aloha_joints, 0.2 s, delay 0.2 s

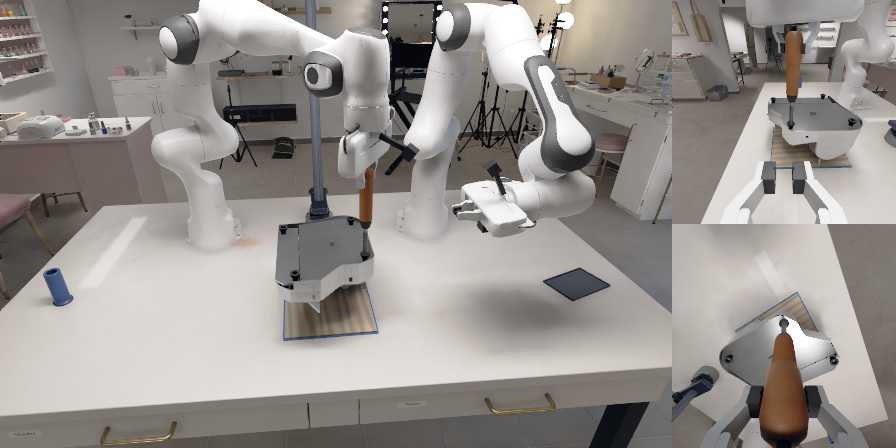R joints 33 11 15 100 -3 69 -11, 481 91 371, 1 1 -100, 87 -50 0, 35. L joints -50 7 32 137 69 93 36, 501 299 289, 0 -99 -11, -100 0 0, 14. Camera 1289 -27 695, -88 6 -47, 7 100 -2
[-0.879, 0.123, 0.553, 2.389, 1.202, 1.627, 0.626, 0.17, 0.575, 0.184, 0.266, 1.740, -0.049, 1.211, -0.194, 0.43]

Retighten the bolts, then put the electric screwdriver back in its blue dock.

[-0.879, 0.124, 0.553, 2.388, 1.202, 1.627, 0.626, 0.17, 0.575, 0.187, 0.266, 1.744, -0.050, 1.209, -0.193, 0.31]
